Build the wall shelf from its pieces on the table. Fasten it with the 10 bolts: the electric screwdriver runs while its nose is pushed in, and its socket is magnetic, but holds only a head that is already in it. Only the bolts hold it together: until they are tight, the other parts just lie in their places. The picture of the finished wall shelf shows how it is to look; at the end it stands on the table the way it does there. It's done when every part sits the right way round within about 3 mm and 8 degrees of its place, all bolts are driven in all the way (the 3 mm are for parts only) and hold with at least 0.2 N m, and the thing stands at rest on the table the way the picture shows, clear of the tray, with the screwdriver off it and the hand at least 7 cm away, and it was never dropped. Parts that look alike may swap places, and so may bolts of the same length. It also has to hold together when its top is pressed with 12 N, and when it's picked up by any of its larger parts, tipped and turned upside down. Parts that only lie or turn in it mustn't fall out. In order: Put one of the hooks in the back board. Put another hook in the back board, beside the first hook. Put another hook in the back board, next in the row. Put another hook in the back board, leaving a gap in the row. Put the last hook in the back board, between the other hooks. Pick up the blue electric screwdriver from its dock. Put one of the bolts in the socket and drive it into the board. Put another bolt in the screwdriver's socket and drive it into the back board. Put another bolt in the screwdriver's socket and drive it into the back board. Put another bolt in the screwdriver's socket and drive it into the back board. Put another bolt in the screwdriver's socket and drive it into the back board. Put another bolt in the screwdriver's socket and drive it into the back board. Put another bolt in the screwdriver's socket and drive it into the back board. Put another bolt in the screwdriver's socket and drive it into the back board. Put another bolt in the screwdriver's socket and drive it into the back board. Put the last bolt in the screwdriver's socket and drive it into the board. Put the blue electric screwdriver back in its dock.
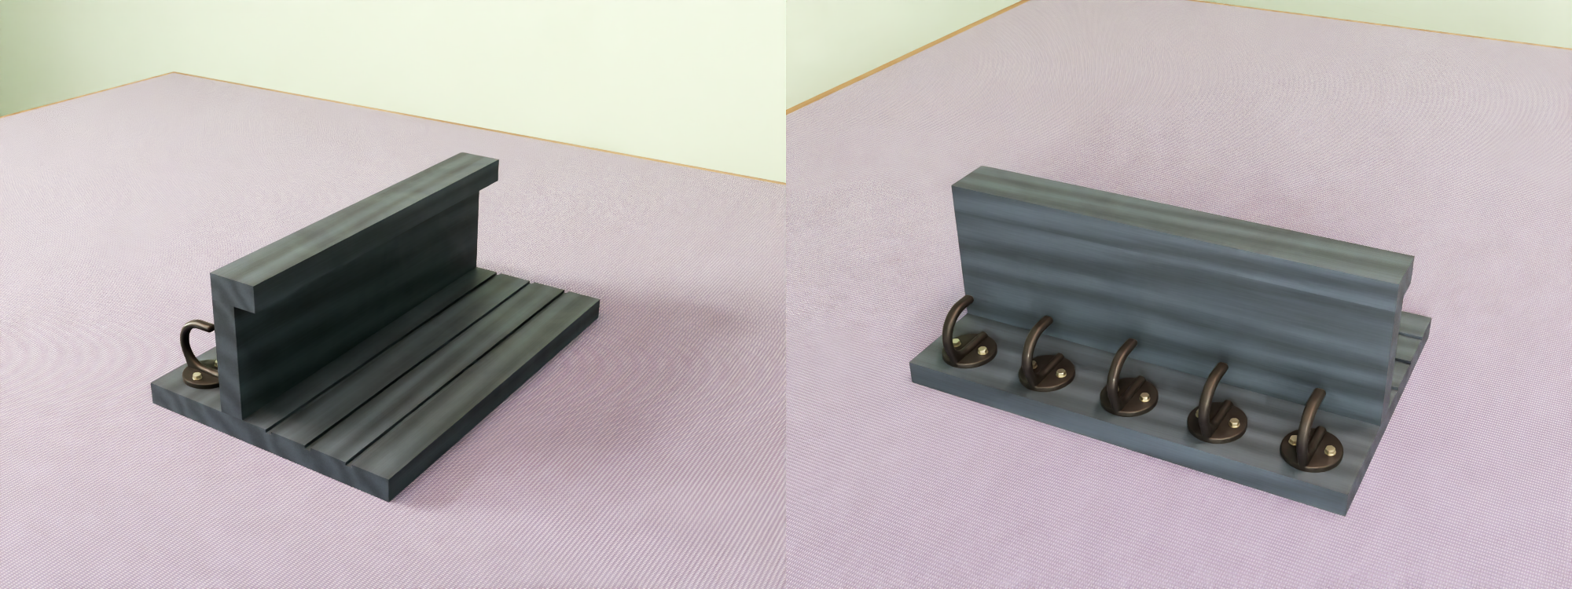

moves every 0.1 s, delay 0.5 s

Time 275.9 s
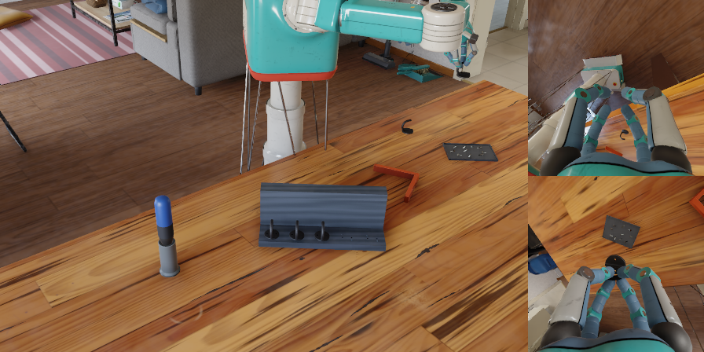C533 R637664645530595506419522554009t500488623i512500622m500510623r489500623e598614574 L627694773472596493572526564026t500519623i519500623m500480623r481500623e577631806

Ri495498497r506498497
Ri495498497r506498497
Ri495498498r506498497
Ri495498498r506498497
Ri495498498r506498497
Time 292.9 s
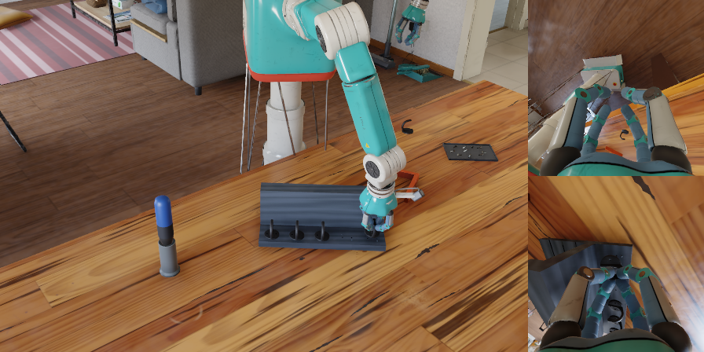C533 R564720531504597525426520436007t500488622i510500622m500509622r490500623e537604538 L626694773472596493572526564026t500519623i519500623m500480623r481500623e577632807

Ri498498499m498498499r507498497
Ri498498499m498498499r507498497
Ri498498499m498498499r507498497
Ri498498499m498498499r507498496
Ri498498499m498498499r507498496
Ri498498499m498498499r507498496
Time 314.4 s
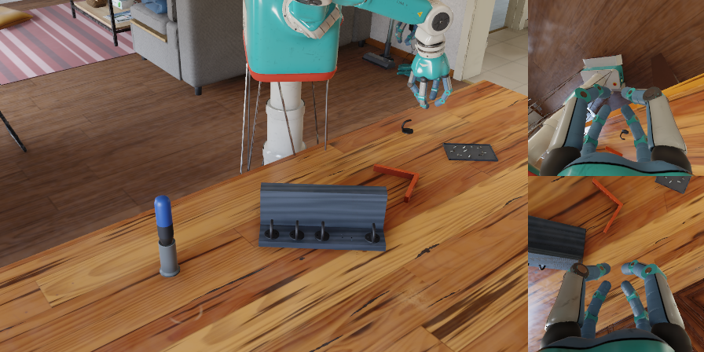C533 R598656571515598512585494447026t500480623i519500623m500520623r480500623e523581547 L627694773472596493572526564026t500519623i519500623m500480623r481500623e577632807

R516498549494467494500
R516500549494467494500
R514502548493467495500
R511505546493467495500e551520529
R508510545493467495500
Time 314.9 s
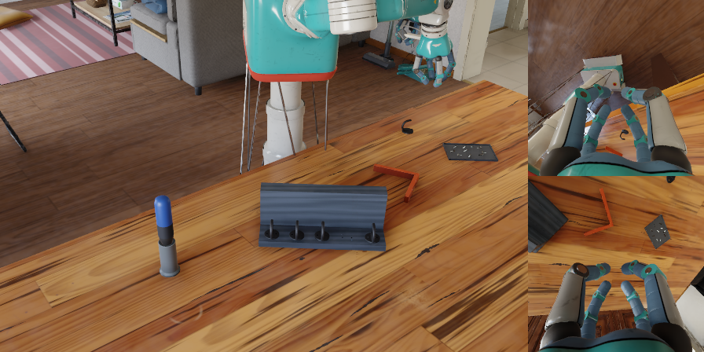C533 R606654598517598511598482510026t500480623i519500623m500520623r480500623e545596541 L626694773472596493572526564026t500519623i519500623m500480623r481500623e577632807

R505515544493467494500 L499498500
R503520541493467494500
R500526538493467495500
R498531535492467495500
R496534532492467494500
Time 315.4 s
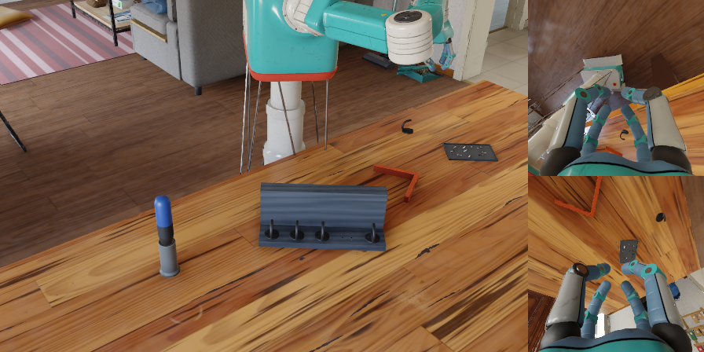C533 R614655624520597511570478569026t500480623i519500623m500520623r480500623e577612552 L627694773472596493572526564026t500519623i519500623m500480623r481500623e577632807

R495537530492467494500
R494539530492467495500
R493539530491467495500
R492539532491467495500
R493538533491467495500
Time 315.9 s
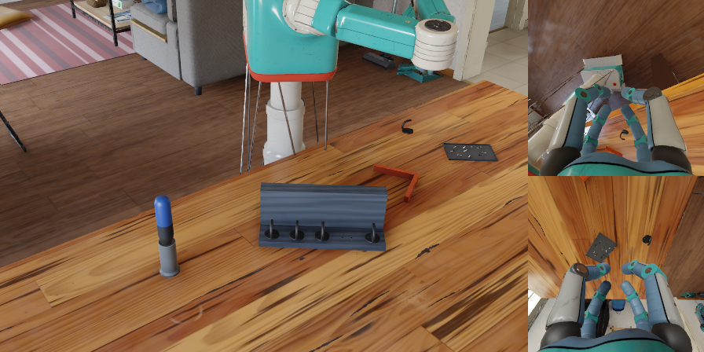C533 R616669647523597510512487598026t500480623i519500623m500520623r480500623e595623569 L627694773472596493572526564026t500519623i519500623m500480623r481500623e577632807

R494538533491468495500
R494539531491468494500
R495536524493474495500
R497531516495482497500
R499526508497490499500
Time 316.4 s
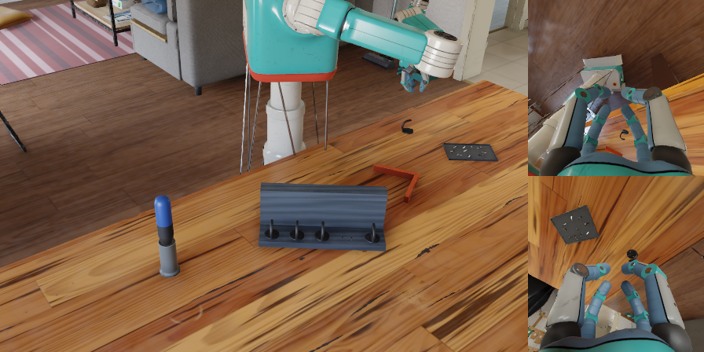C533 R613691664526596509451505587026t500480623i519500623m500520623r480500623e602635586 L627694773472596493572526564026t500519623i519500623m500480623r481500623e577632806

R501521503
R501512501
hold
hold
hold
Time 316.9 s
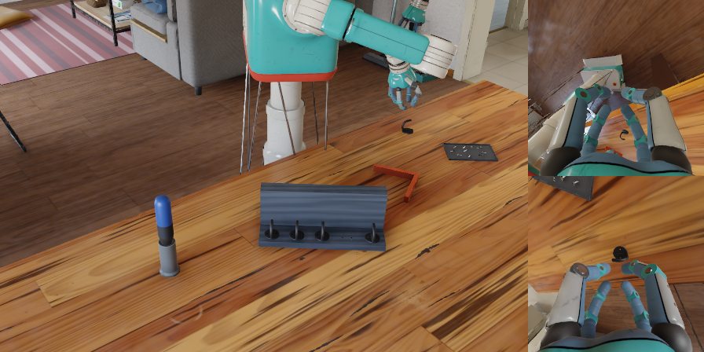C533 R611712678529595509416521549026t500480623i519500623m500520623r480500623e605643604 L627694773472596493572526564026t500519623i519500623m500480623r481500623e577632806

hold
hold
hold
hold
hold
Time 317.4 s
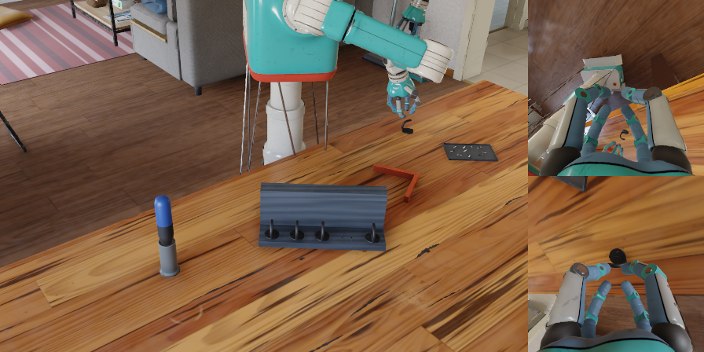C533 R611719679529595509414522546026t500480623i519500623m500520623r480500623e604646605 L627694773472596493572526564026t500519623i519500623m500480623r481500623e577632806

hold
hold
hold
hold
hold
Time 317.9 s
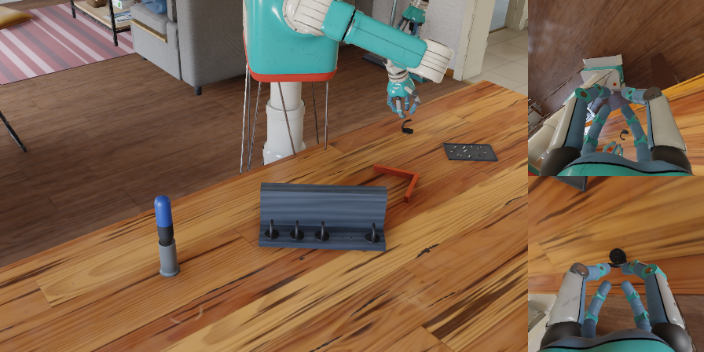C533 R611719679529595509414522546026t500480623i519500623m500520623r480500623e604646605 L627694773472596493572526564026t500519623i519500623m500480623r481500623e577632806

hold
hold
hold
hold
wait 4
R500499500
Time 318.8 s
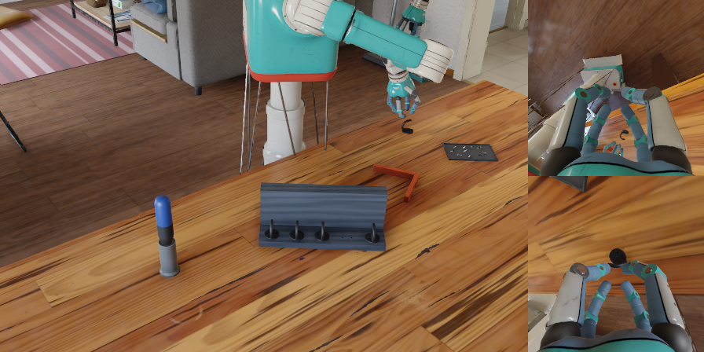C533 R611719679529595509414522546026t500480623i519500623m500520623r480500623e604646605 L627694773472596493572526564026t500519623i519500623m500480623r481500623e577632806

R501504501
R502511502500501499500
R502513502
R503511502500501500500
R502509501500501500500
R501506501
R501504501
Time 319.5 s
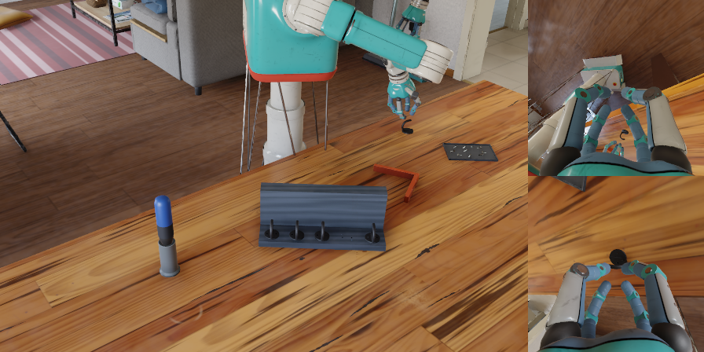C533 R612721679529595509414522547026t500480623i519500623m500520623r480500623e603647605 L627694773472596493572526564026t500519623i519500623m500480623r481500623e577632806

R500502501
R500502500
R500501500
R500500500
hold
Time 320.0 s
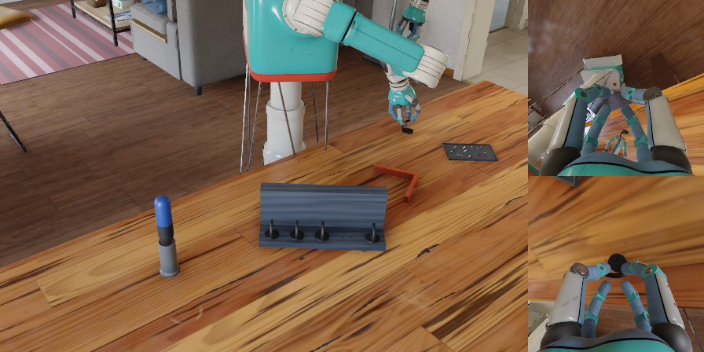C533 R613727680530595509415522548026t500480623i519500623m500520623r480500623e602651608 L627694773472596493572526564026t500519623i519500623m500480623r481500623e577632806

hold
hold
hold
hold
hold
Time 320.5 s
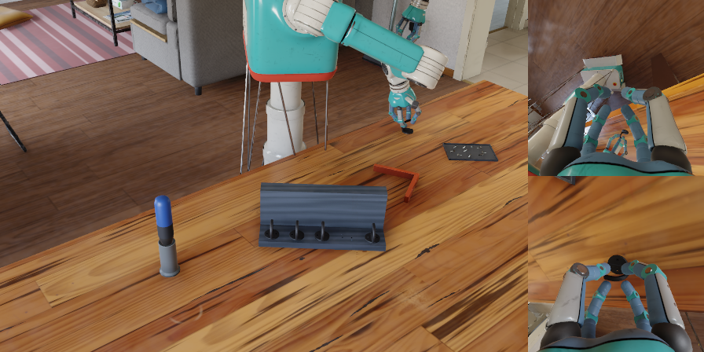C533 R614728680530595509415522548026t500480623i519500623m500520623r480500623e602652608 L627694773472596493572526564026t500519623i519500623m500480623r481500623e577632806

hold
hold
R499497499
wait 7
Rt500501500m500499500r501500500
Rt500505500i495500500m500495500r505500500
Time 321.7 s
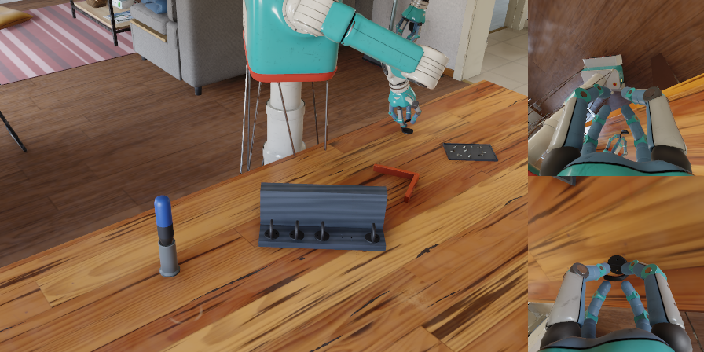C533 R614728680530595509415522548026t500480623i519500623m500520623r480500623e602652608 L627694773472596493572526564026t500519623i519500623m500480623r481500623e577632806

hold
Rt500505500i495500500m500495500r505500500
Rt500505500i495500500m500495500r505500500
Rt500505500i495500500m500495500r505500500
Rt500505500i495500500m500495500r506500500
Rt500500499m500499500r500500499
Rt500504498i495500497m500494497r507500497
Rt500505497i493500496m500492495r509500495
hold
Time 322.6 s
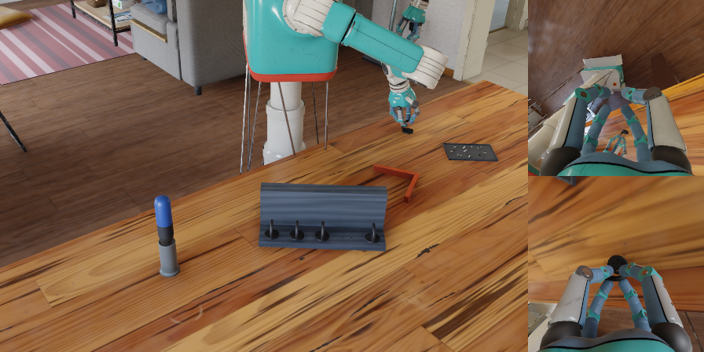C533 R614728680530595509415522548014t500487623i514500623m500514623r486500623e602652608 L627694773472596493572526564026t500519623i519500623m500480623r481500623e577632806

Rr507500496
Rm500494497
hold
Rr507500497
hold
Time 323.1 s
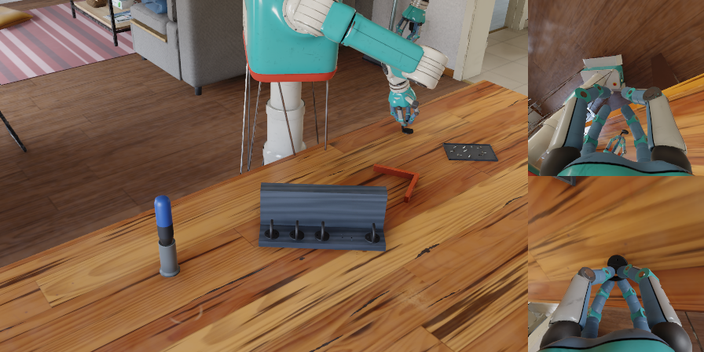C533 R614728680530595509415522548010t500488623i511500623m500512623r488500623e602652608 L627694773472596493572526564026t500519623i519500623m500480623r481500623e577632806

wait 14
Rr507499497
Rr507499497
Rr507499497
Rr507499497
Rr507499497
Rr507499497
Ri494499496r507499496
Ri493499496r507499496
Ri494499497r507499497
Ri494499497r507499497
Ri494499497r507499497
Ri494499497r507499497
Ri494499497r507499497
Ri494499497r507499497
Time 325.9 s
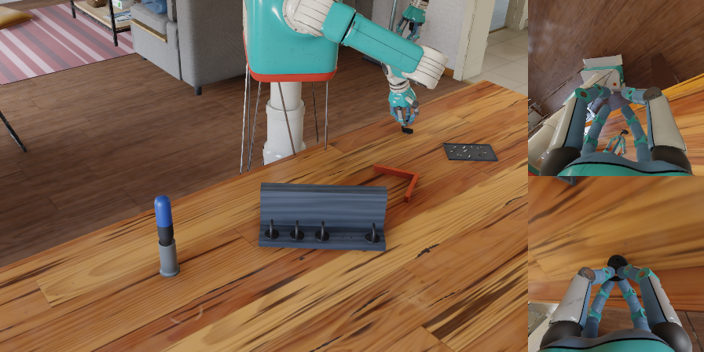C533 R614728680530595509415522548010t500489623i511500623m500512623r488500623e602652608 L627694773472596493572526564026t500519623i519500623m500480623r481500623e577632806

Ri494499497r507499497
Ri494499497r507499497
Ri494499497r507499497
Rt500505497i494499497r507499496
Ri494499497r507499496
Rt500505498i494499497r507499497
Ri494499497r507499497
Ri494499497r507499497
Ri494499497r507499497
Ri494499497r507499496
Ri494499497r507499496
Ri494499497r507499496
Ri494499497m499495498r507499497
Ri494499497r507499497
Ri494499497r507499497
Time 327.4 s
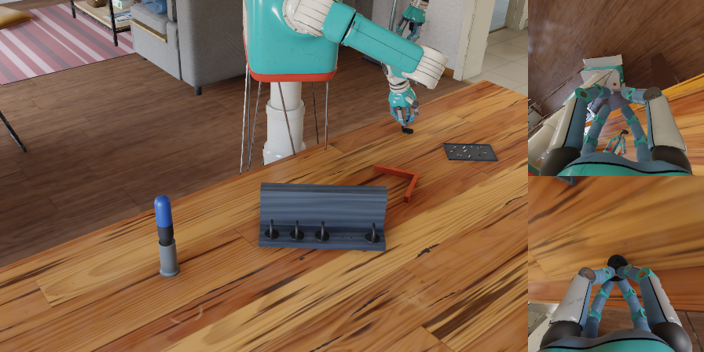C533 R614728680530595509415522548009t500489623i511500623m500512623r488500623e602652608 L627694773472596493572526564026t500519623i519500623m500480623r481500623e577632806

Ri494499497r507499496
Rt500505497i494499497m499494497r507499496
Ri494499497r507499497
Ri494499497r507499497
Ri494499497r507499497
Ri494499498r507499497
Ri494499498r507499497
Ri494499497r507499497
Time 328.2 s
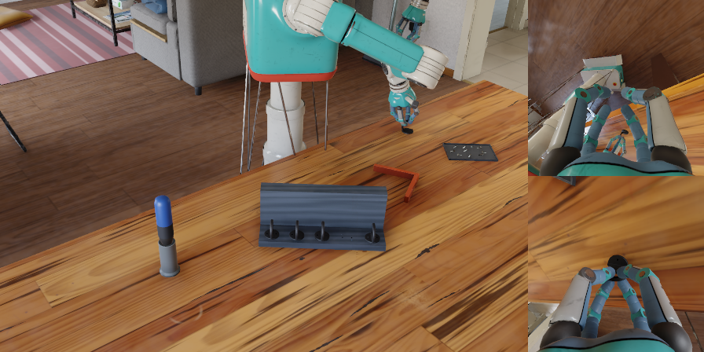C533 R614728680530595509415522548010t500489623i511500623m500512623r488500623e602652608 L627694773472596493572526564026t500519623i519500623m500480623r481500623e577632806

Ri494499497r507499497
Ri494499497r507499497
Ri494499497r507499497
Ri494499497m499494498r507499497
Ri494499497m499494498r507499497
Ri494499497r507499497
Ri494499497m499494497r507499497
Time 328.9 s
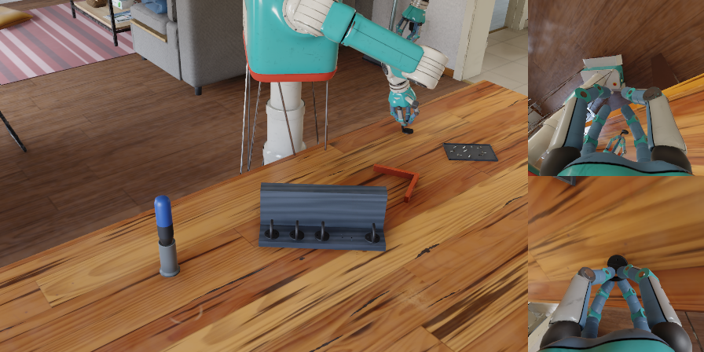C533 R614728680530595509415522548010t500489623i511500623m500512623r488500623e602652608 L627694773472596493572526564026t500519623i519500623m500480623r481500623e577632806

Ri494499497m499494497r507499497
Ri494499497m499494497r507499497
Ri494499497m499494497r507499497
Ri494499497m499494497r507499496
Ri494499497m499494497r507499496
Ri494499497m499494497r507499496
Ri494499497m499494497r507499497
Ri494499497m499494497r507499497
Ri494499497m499494497r507499497
Ri494499497m499494497r507499497
Rt500504498i494499497m499494497r507499497
Ri494499497m499494497r507499497
Ri494499497m499494497r507499497
Ri494499497m499494497r507499497
Ri494499497m499494497r507499497
Ri494499497m499494497r507499496
Ri494499497m499494497r507499496
Ri494499497m499494497r507499497
Ri494499497m499494497r507499497
Ri494499497m499494497r507499497
Ri494499497m499494497r507499497
Ri494499497m499494497r507499497
Ri494499497m499494497r507499497
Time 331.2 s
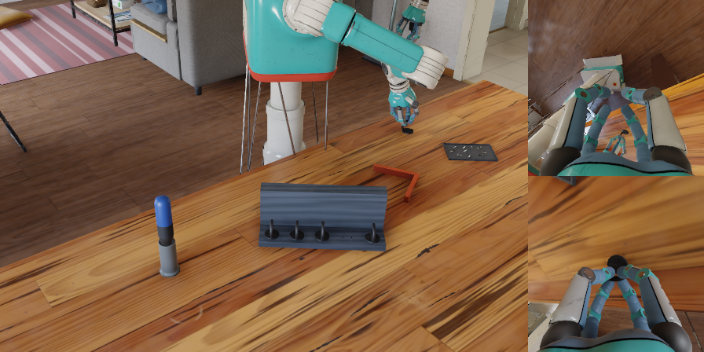C533 R614728680530595509415522548010t500489623i511500623m500512623r488500623e602652608 L627694773472596493572526564026t500519623i519500623m500480623r481500623e577632806

Ri494499497m499494497r507499497
Ri494499497m499494498r507499497
Ri494499497m499494498r507499497
Ri494499497m499494497r507499497
Ri494499497m499494497r507499497
Ri494499497m499494497r507499497
Ri494499497m499494497r507499496
Ri494499497m499494497r507499496
Ri494499497m499494497r507499497
Ri494499497m499494497r507499497
Ri494499497m499494497r507499497
Ri494499497m499494497r507499497
Ri494499497m499494497r507499497
Ri494499497m499494497r507499497
Ri494499497m499494497r507499496
Ri494499497m499494497r507499496
Ri494499497m499494497r507499497
Ri494499497m499494497r507499497
Ri494499497m499494497r507499497
Ri494499497m499494497r507499497
Ri494499497m499494497r507499497
Ri494499497m499494497r507499497
Ri494499497m499494497r507499497
Ri494499497m499494497r507499496
Ri494499497m499494497r507499496
Ri494499497m499494497r507499497
Ri494499497m499494497r507499497
Ri494499497m499494497r507499497
Ri494499497m499494497r507499497
Ri494499497m499494497r507499497
Ri494499497m498494497r507499497
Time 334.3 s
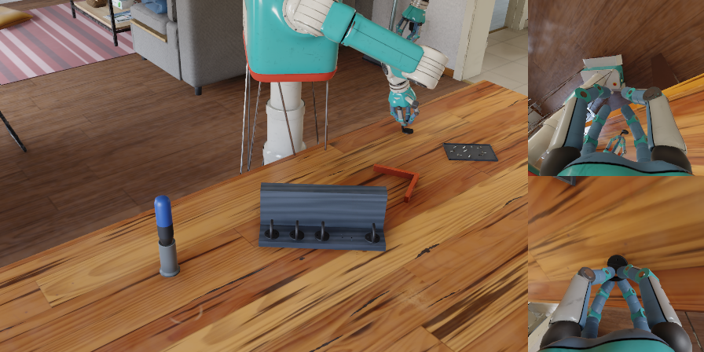C533 R614728680530595509415522548010t500489623i511500623m500512623r488500623e602652608 L627694773472596493572526564026t500519623i519500623m500480623r481500623e577632806

Ri494499497m498494497r507499497
Ri494499497m498494497r507499496
Ri494499497m498494497r507499496
Ri494499497m498494497r507499497
Ri494499497m498494497r507499497
Ri494499497m498494497r507499497
Ri494499497m498494497r507499497
Ri494499497m498494497r507499497
Ri494499497m498494497r507499497
Ri494499497m498494498r507499497
Ri494499497m498494497r507499496
Ri494499497m498494497r507499496
Ri494499497m498494497r507499497
Ri494499497m498494497r507499497
Ri494499497m498494497r507499497
Ri494499497m498494497r507499497
Ri494499497m498494497r507499497
Ri494499497m498494498r507499497
Ri494499497m498494498r507499497
Ri494499496m498494497r507499496
Ri494499497m498494497r507499497
Ri494499497m498494497r507499497
Ri494499497m498494497r507499497
Ri494499497m498494497r507499496
Ri494499497m498494497r507499496
Ri494499497m498494497r507499496
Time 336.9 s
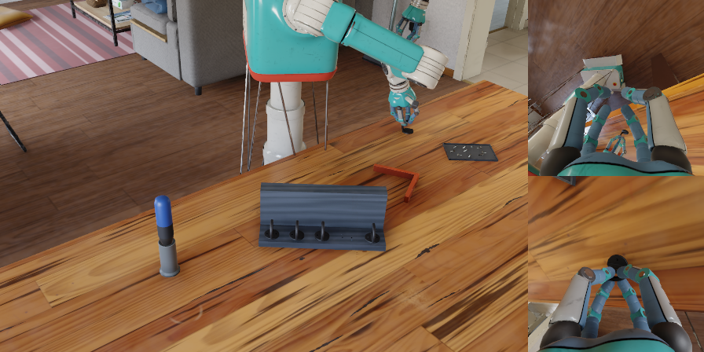C533 R614728680530595509415522548009t500489623i511500623m500512623r488500623e602652608 L627694773472596493572526564026t500519623i519500623m500480623r481500623e577632806

Ri494499497m498494497r507499497
Ri494499497m498494497r507499497
Ri494499497m498494497r507499497
Ri494499497m498494497r507499497
Ri494499497m498494497r507499497
Ri494499497m498494497r507498497
Ri494498497m498494497r507498496
Ri494498497m498494497r507498496
Ri494498497m498494497r507498497
Ri494498497m498494497r507498497
Ri494498497m498494497r507498497
Ri494498497m498494497r507498497
Ri494498497m498494497r507498497
Ri494498497m498494497r507498497
Ri494498497m498494497r507498496
Ri494498497m498494497r507498496
Ri494498497m498494497r507498496
Ri494498497m498494497r507498497
Ri494498497m498494497r507498497
Ri494498497m498494497r507498497
Ri494498497m498494497r507498497
Ri494498497m498494497r507498497
Ri495498497m498494497r507498497
Ri495498497m498494497r507498497
Ri495498497m498494497r507498496
Ri494498498m498495498r507498497
Ri494498498m498495498r507498497
Ri494498497m498495497r507498497
Ri494498497m498494497r507498497
Ri495498497m498494497r507498496
Ri495498497m498494497r507498496
Ri495498497m498494497r507498496
